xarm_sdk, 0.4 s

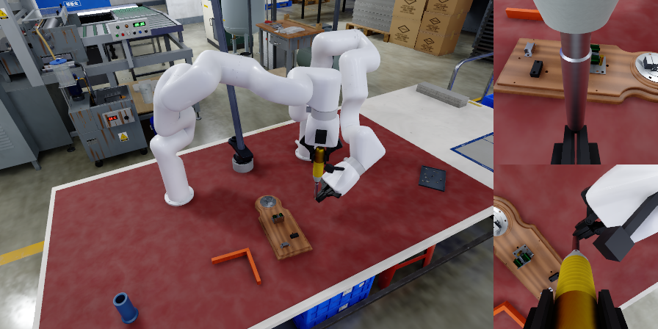R 422 110 288, 0 1 -100, 65 76 1, 34. L 421 139 95, 0 -85 -52, -100 0 0, 1. Camera 1057 -404 858, -74 30 -60, 41 91 -6
right.set_servo_cartesian([421.9, 110.4, 288.4, 179.6, -0.3, 139.2])
right.set_gripper_position(321)
left.set_servo_cartesian([420.9, 139.2, 94.6, 179.5, -58.3, -89.3])
left.set_gripper_position(14)

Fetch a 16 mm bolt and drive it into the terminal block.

right.set_servo_cartesian([422.1, 110.4, 290.0, 179.4, -0.2, 139.1])
right.set_gripper_position(198)
left.set_servo_cartesian([420.4, 152.6, 93.4, 179.5, -58.3, -89.3])
left.set_gripper_position(157)
